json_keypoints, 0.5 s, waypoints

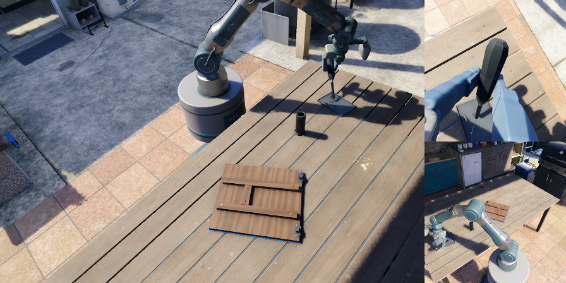R 457 391 864, -24 26 -93, 73 68 0, 29. Base. Camera 1053 -800 1770, -57 40 -72, 69 71 -15
{"arm": {"points": [485.7, 359.5, 976.1, 438.9, 374.1, 863.9, 474.5, 407.5, 864.0]}, "base": [0.0, 0.0, 0.000]}

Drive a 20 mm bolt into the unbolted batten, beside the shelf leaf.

{"arm": {"points": [475.9, 379.6, 940.4, 461.4, 380.8, 820.9, 476.6, 393.8, 820.8]}}
